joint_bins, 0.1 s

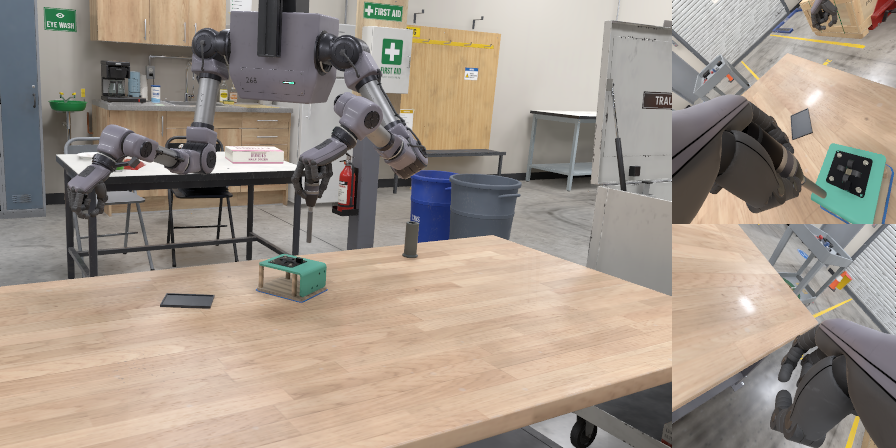R joints 10 -1 97 -11 -72 15, 538 -292 136, 0 0 -100, 97 -26 0, 1, tips 15 35 108, 22 59 110, 5 43 74, -11 40 66, -27 38 59. L joints 4 37 127 61 -85 -21, 441 285 258, 2 -5 -100, -64 76 -5, 24, tips 15 -29 124, 22 -67 125, 5 -69 125, -12 -43 56, -28 -40 51. Torso joints 527. Base. Camera 1927 874 560, -92 -32 -23, -34 94 6

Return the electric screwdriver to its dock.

128 128 128 128 128 128 3 128 128 128 128 128 128 128 128 128 128 128 128 128 128 128 128 127 128 127 127 128 24 128 128 128 128 128 128 128 128 128 128 128 128 128 128 128 128 116 129 134
